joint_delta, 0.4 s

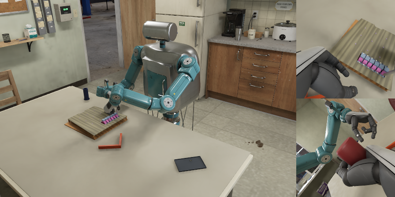R joints 19 20 -12 100 111 -84 19, 360 -68 194, -71 70 3, 70 71 -5, 0, tips 34 65 102, 20 39 65, 5 39 65. L joints 65 13 -37 75 70 -99 34, 510 35 178, -66 -34 -68, -74 44 50, 14, tips 15 -26 124, 15 -68 125, 7 -44 74. Torso joints 268. Base. Camera 1219 1217 899, -57 -70 -43, -76 64 -3

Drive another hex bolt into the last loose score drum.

R497500496489494498486500t500501500i502509492m501508492 L500500500500500500500499t500500500i500500500m500500500 B500500500
